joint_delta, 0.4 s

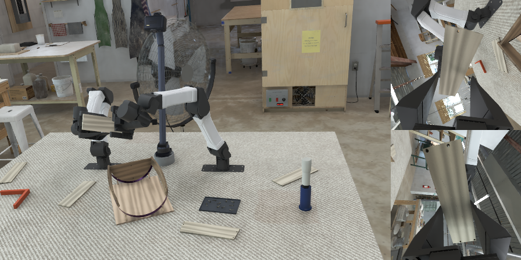R joints 2 -34 157 -63 38 89, 290 -130 312, 50 80 31, -52 0 85, 61. L joints 36 25 58 56 19 14, 298 -76 313, -38 -89 -25, 52 2 -86, 69. Camera 1657 535 852, -91 -20 -37, -18 98 -8

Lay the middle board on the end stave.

R500500501498500500496 L505496507485502511500
